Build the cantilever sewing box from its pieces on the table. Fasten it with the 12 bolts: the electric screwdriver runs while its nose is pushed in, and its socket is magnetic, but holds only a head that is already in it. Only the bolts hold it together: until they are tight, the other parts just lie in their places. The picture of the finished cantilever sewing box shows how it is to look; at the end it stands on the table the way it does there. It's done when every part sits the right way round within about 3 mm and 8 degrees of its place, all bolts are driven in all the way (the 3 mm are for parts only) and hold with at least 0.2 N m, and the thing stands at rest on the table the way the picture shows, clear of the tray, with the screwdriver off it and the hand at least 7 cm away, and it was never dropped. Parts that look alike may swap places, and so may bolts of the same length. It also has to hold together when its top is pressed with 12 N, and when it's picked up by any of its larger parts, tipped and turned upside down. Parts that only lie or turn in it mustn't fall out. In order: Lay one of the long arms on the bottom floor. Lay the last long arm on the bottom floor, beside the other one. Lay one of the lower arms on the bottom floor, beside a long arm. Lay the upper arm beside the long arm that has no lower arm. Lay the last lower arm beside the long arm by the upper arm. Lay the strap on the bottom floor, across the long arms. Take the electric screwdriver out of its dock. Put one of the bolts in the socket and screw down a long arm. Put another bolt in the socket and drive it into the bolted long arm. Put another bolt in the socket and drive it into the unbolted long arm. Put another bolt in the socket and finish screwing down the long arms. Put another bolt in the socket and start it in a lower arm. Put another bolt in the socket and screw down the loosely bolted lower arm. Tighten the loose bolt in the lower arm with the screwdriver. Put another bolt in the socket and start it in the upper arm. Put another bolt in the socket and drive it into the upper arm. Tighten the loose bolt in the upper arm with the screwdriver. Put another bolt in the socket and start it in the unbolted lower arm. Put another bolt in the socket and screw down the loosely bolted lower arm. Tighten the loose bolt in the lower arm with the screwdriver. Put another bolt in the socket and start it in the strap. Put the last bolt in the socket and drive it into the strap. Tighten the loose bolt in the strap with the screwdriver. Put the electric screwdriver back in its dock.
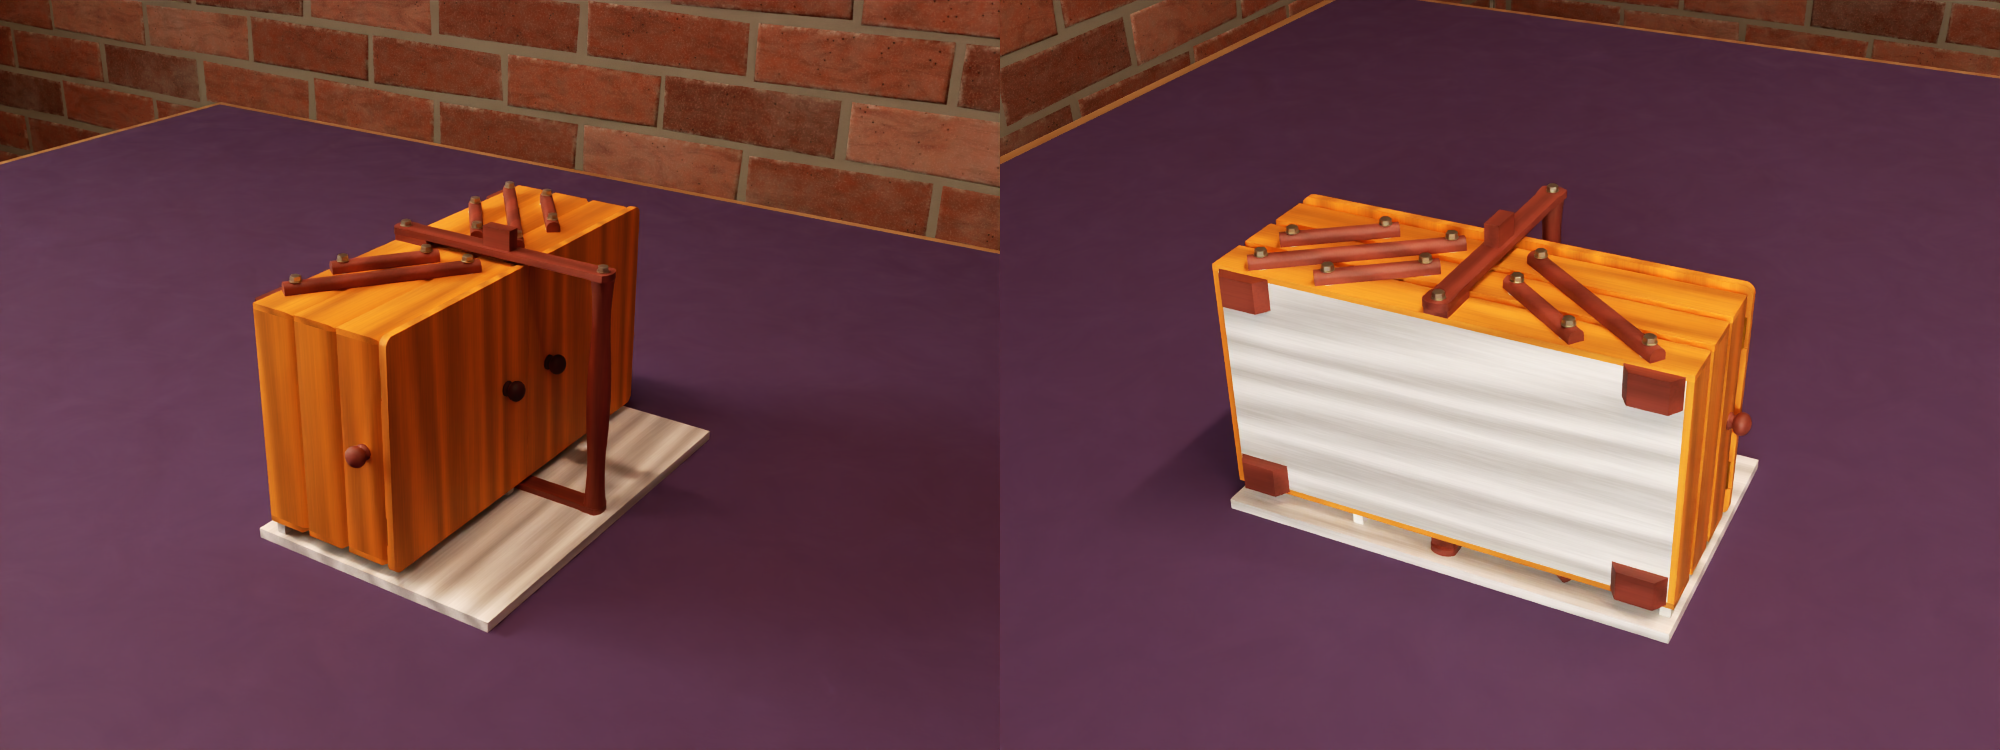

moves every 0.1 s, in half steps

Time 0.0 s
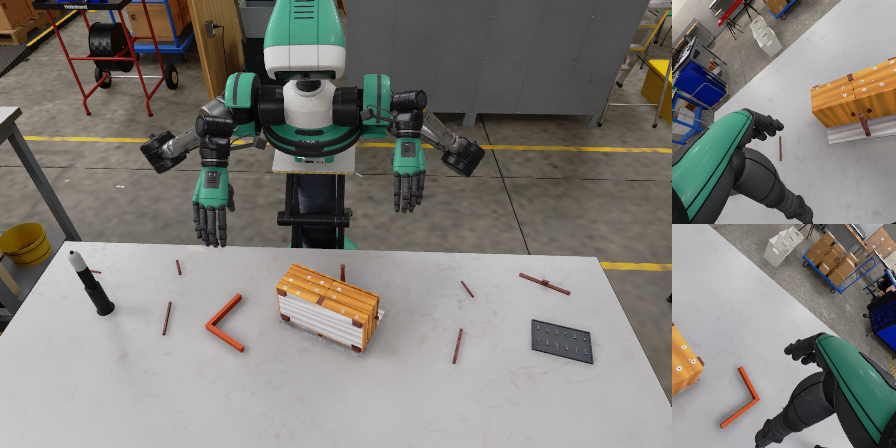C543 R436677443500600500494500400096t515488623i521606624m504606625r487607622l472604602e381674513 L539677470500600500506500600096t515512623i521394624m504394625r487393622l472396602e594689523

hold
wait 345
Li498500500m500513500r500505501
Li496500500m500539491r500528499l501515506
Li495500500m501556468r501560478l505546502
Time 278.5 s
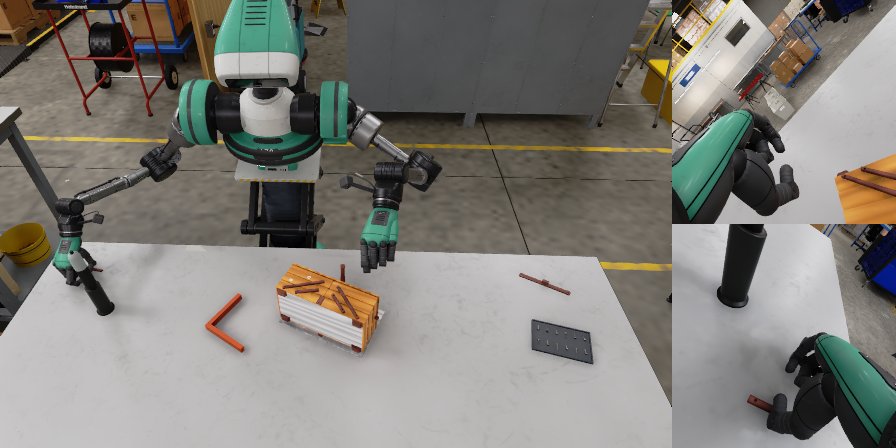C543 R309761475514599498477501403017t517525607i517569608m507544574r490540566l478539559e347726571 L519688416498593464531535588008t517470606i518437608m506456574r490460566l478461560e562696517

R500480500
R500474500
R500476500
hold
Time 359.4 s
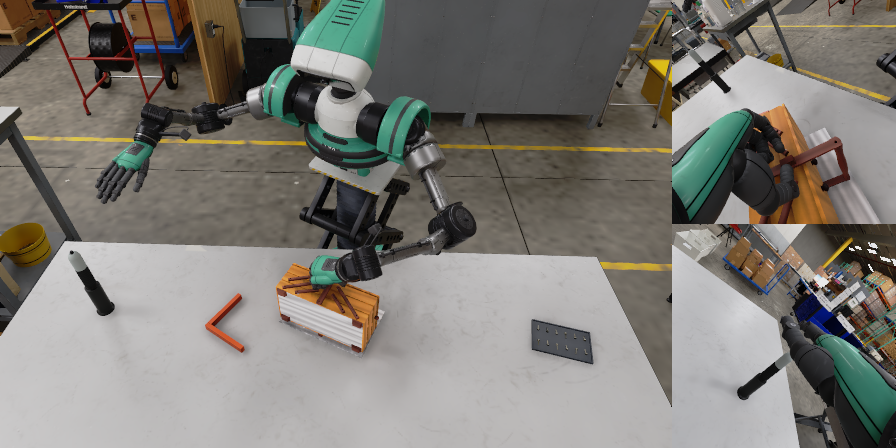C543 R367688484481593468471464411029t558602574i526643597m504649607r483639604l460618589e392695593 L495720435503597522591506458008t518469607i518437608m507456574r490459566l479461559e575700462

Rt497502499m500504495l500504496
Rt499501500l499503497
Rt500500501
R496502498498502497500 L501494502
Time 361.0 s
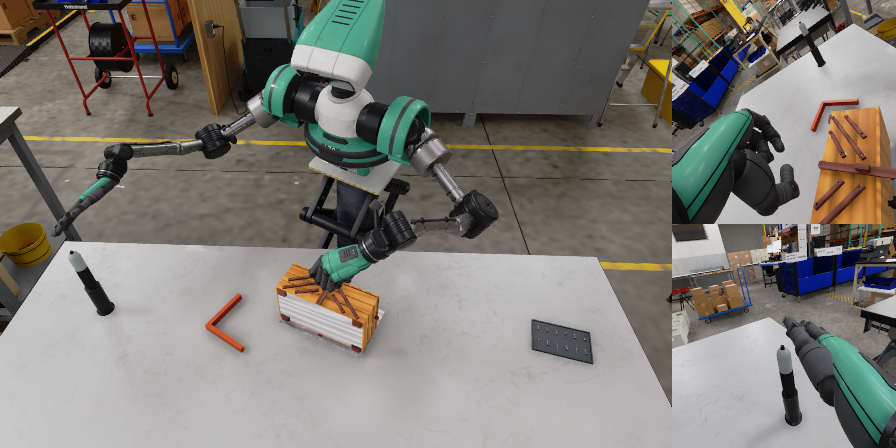C543 R347700465534567434422480440029t556604574i526643597m504653602r482645598l460623585e398706573 L496700416479598501596521516008t518469607i518436608m507456574r490459566l479461559e589693465

R461530463464520464500 L500464451481450507500
R461532463462520465500 L498464452481448507500
R461532463460520466500 L497464453481450507500
R461530463460520466500 L497466457483456506500
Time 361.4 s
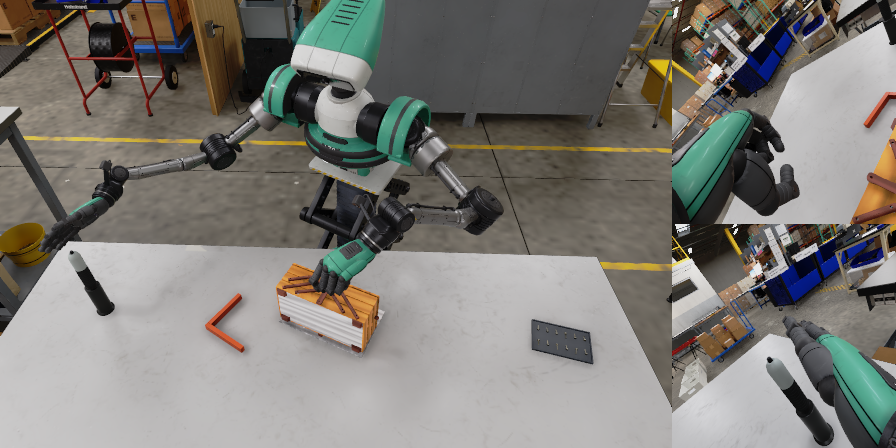C543 R338706456537533413410490458029t556604574i526643597m504653602r482645598l460623585e404710564 L495691403477595478581531549008t518469607i518436608m507456574r490459566l479461559e590690465

R462528462461520468500 L497476469488468503500
R468526468466518472500 L498486482492480502500
R478518476476514480500
R489510486485510488500 L502498499
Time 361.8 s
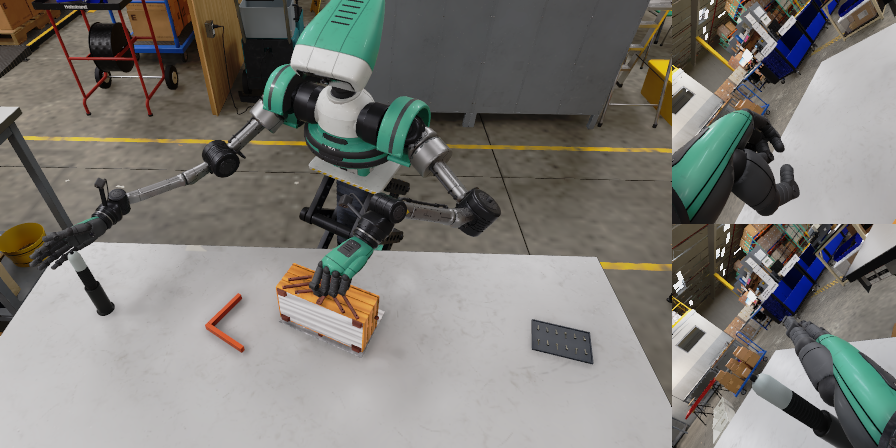C543 R332710449531504405405500469029t556604574i526643597m504653602r482645598l460623585e408707552 L495688398479593469572536560008t518469607i518436608m507456574r490459566l479461559e589690464

R494502494492506495500
hold
hold
hold
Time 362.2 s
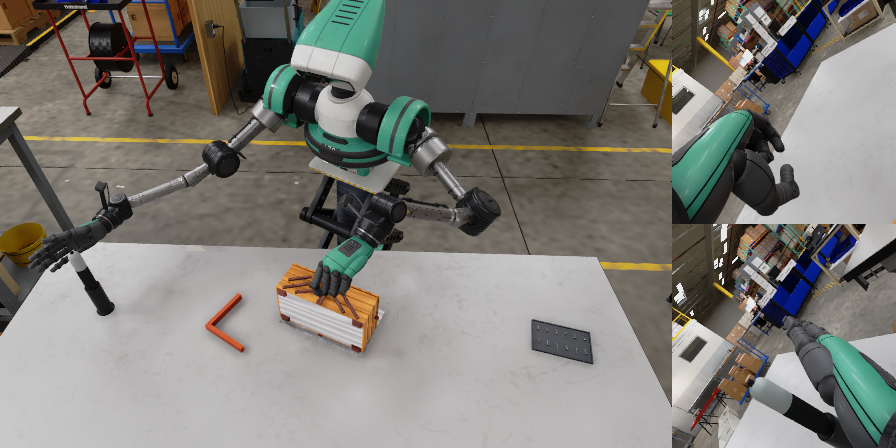C543 R331710448528500404404501472029t556604574i526643597m504653602r482645598l460623585e409706550 L495688398479593469572536560008t518469607i518436608m507456574r490459566l479461559e589690464

hold
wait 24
R502500499
R506498494
R513498487
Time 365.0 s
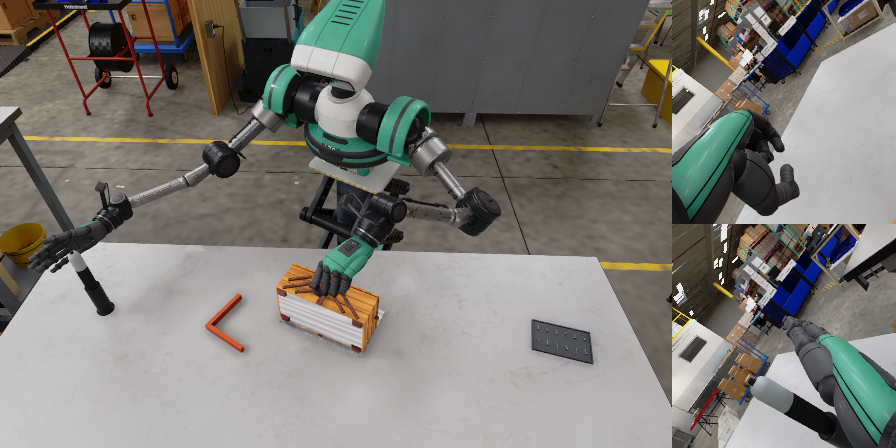C543 R331710447528500404404501472029t556604574i526643597m504653602r482645598l460623585e409707550 L495688399479593469572536560008t518469607i518436608m507456574r490459566l479461559e589690464

R524498478
R532498468498500501500
R532498468499500503500
R529498470
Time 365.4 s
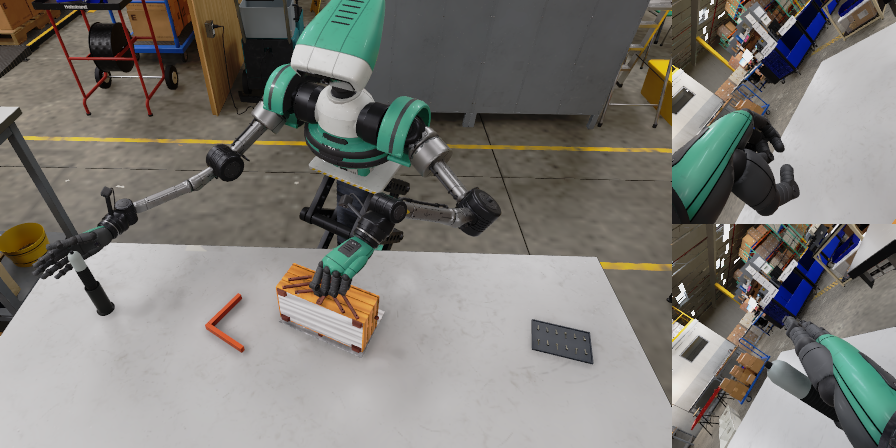C543 R338710441528500404404500472029t556604574i526643597m504653602r482645598l460623585e412709548 L495688398479593469572536560008t518469607i518436608m507456574r490459566l479461559e589690464

R525498475
R521498477
R519498481
R517498485
